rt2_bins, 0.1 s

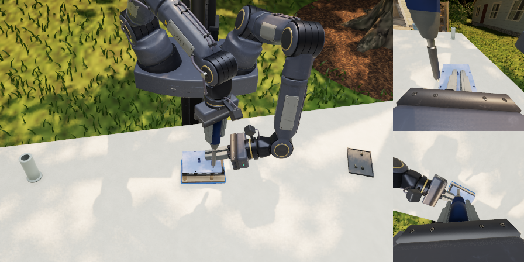R 511 74 211, -1 0 -100, 60 -80 0, 33. L 466 60 78, -1 -96 -27, -100 1 0, 7. Base. Camera 1233 56 920, -72 -3 -69, -5 100 0

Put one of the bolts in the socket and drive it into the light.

0 126 128 124 128 128 128 255 128 128 128 128 128 128 235 128 128 128
